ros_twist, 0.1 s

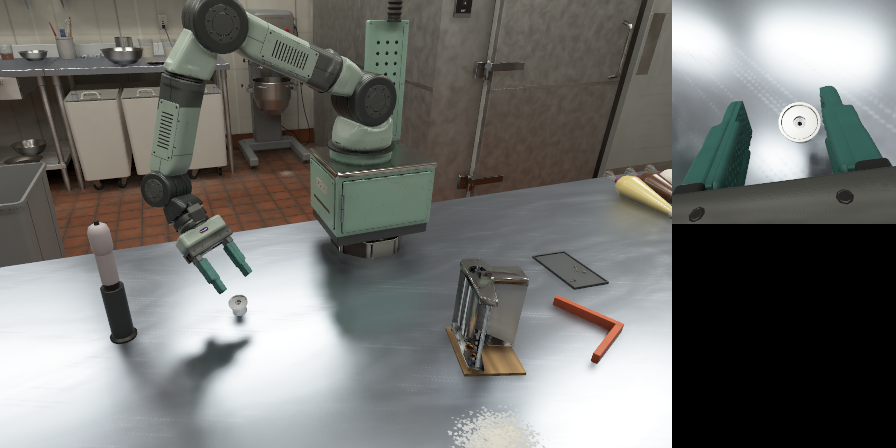R 196 -384 83, 56 43 -71, 46 -87 -17, 53. Camera 975 -466 579, -84 32 -44, 35 94 1

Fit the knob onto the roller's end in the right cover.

twist: {linear: {x: 0.015, y: 0.006, z: -0.002}, angular: {x: -0.21, y: 0.25, z: 0.54}}
gripper: {position: 0.048}
